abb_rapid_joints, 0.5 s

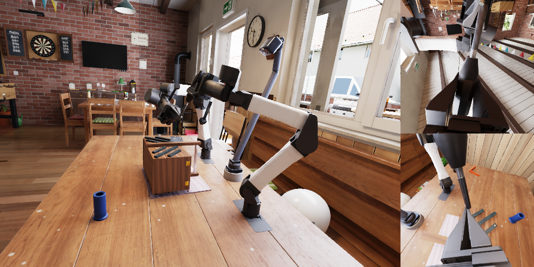R joints 28 11 77 71 31 98, 304 18 322, -23 85 -47, 88 39 26, 1. L joints 36 -36 113 2 57 -9, 263 48 435, 36 -92 17, 89 39 25, 34. Camera 474 923 483, -28 -93 -24, -96 27 7
T_ROB_R: MoveAbsJ [27.7,11.1,76.5,70.6,30.6,97.6], vmax, fine, tool0;
T_ROB_R: g_MoveTo 1.3;
T_ROB_L: MoveAbsJ [35.5,-36.5,112.7,2.1,57.2,-8.6], vmax, fine, tool0;
T_ROB_L: g_MoveTo 34.2;

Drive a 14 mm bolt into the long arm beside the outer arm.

T_ROB_R: MoveAbsJ [27.6,11.1,76.5,70.6,30.6,100.1], vmax, fine, tool0;
T_ROB_R: g_MoveTo 0.0;
T_ROB_L: g_MoveTo 22.7;
